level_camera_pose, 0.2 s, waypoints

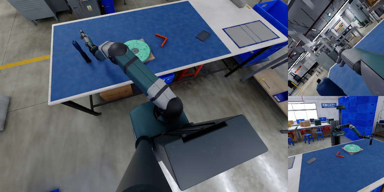R -514 540 673, -99 0 11, 11 0 99, 0, tips 65 96 80, 23 81 105, 5 84 111. Base. Camera 725, 0 93 36, 100 0 0
R372635418401500511511500599000t500500500i500500500m500500500 B500500500

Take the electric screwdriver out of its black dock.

R365635415400500508508500600000m500501500
